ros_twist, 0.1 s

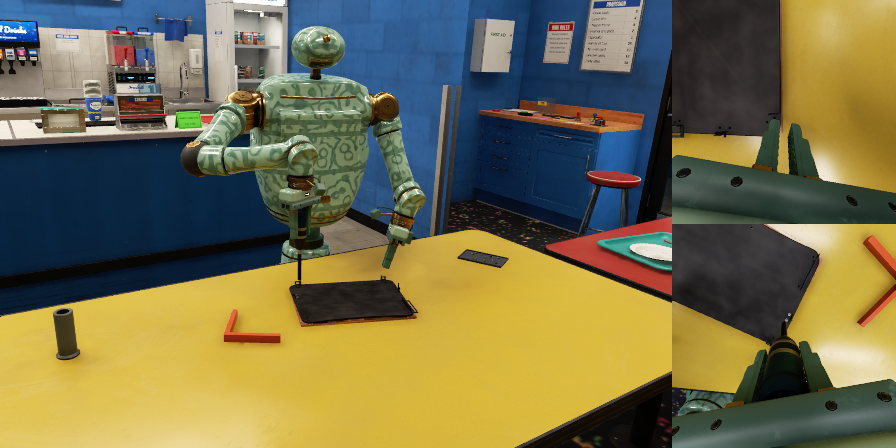R 478 -184 199, 2 1 -100, 50 -87 0, 36. L 441 100 63, 2 -31 -95, -91 38 -14, 12. Base. Camera 1794 -624 661, -88 36 -30, 37 93 3

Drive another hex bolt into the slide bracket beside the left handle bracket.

right_twist: {linear: {x: 0.000, y: 0.000, z: 0.000}, angular: {x: 0.00, y: 0.00, z: 0.00}}
right_gripper: {position: 0.000}
left_twist: {linear: {x: -0.067, y: 0.225, z: 0.002}, angular: {x: 0.26, y: -0.31, z: -0.40}}
left_gripper: {position: 0.008}
cmd_vel: {linear: {x: 0.000, y: 0.000}, angular: {z: 0.00}}
